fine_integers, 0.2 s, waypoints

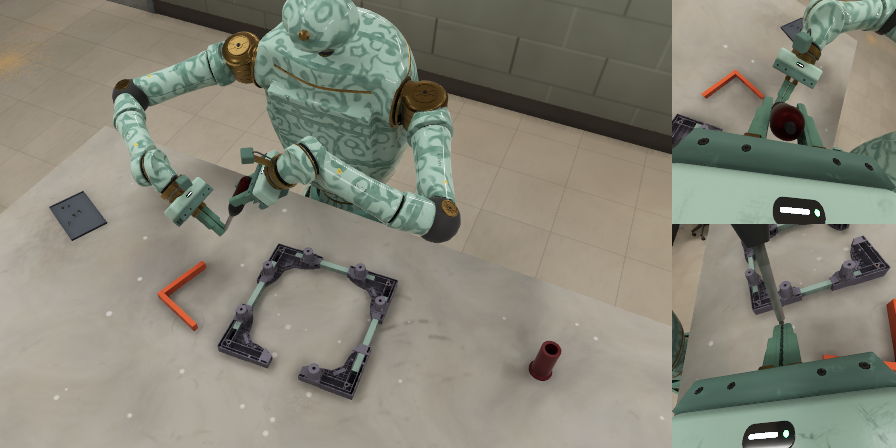R 501 -101 97, 0 80 -60, 100 0 0, 2. L 503 -26 249, 12 -75 -65, -96 -24 10, 32. Base. Camera 1201 548 1134, -60 -30 -74, -44 90 0
50115,-10061,9674,-16703,-16691,-8287,170,50276,-2618,24868,19449,-14442,7924,3159,0,0,0

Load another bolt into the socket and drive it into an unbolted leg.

50102,-10063,9684,-16703,-16692,-8289,49,50123,-2622,24706,19432,-14438,7934,2160,0,0,0
